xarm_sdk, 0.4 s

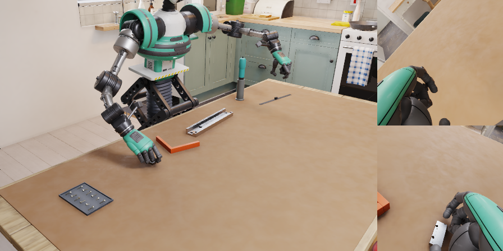R 482 -540 11, 0 32 -95, 100 0 0, 30, tips 16 16 107, 16 78 108, 6 44 74, -10 40 66, -22 39 59. L 518 333 142, 0 0 -100, -97 25 0, 29, tips 16 -17 107, 16 -77 108, 7 -44 74, -10 -40 66, -21 -39 60. Base. Camera 1334 -1307 658, -60 69 -41, 75 66 1
right.set_servo_cartesian([482.2, -540.4, 10.9, -179.9, -18.8, 90.1])
right.set_gripper_position(263)
right.move_thumb(16.5, 16.1, 106.9)
right.move_index(15.9, 77.6, 107.7)
right.move_middle(6.3, 43.9, 74.3)
right.move_ring(-9.7, 40.1, 66.1)
right.move_little(-21.7, 38.8, 59.3)
left.set_servo_cartesian([518.1, 333.2, 142.0, -179.9, -0.2, -104.4])
left.set_gripper_position(253)
left.move_thumb(16.3, -17.0, 106.9)
left.move_index(16.5, -77.4, 107.9)
left.move_middle(6.5, -43.7, 74.0)
left.move_ring(-9.6, -39.8, 65.8)
left.move_little(-21.0, -39.3, 59.8)
base.move(0.0, 0.0, 0.0)

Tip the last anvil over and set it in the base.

right.set_servo_cartesian([483.1, -540.0, 2.8, -179.9, -18.8, 90.0])
right.move_thumb(16.8, 15.9, 106.8)
right.move_index(15.9, 77.3, 107.6)
right.move_middle(6.3, 43.9, 74.4)
right.move_ring(-9.7, 40.8, 65.8)
right.move_little(-21.6, 38.8, 59.3)
left.set_servo_cartesian([517.9, 333.3, 142.1, -179.9, -0.2, -104.3])
left.set_gripper_position(255)
left.move_thumb(16.2, -17.4, 106.9)
left.move_index(16.5, -76.7, 107.9)
left.move_middle(6.5, -43.7, 74.1)
left.move_ring(-9.6, -39.9, 65.9)
left.move_little(-20.9, -39.6, 59.5)
base.move(0.0, 0.2, 0.0)
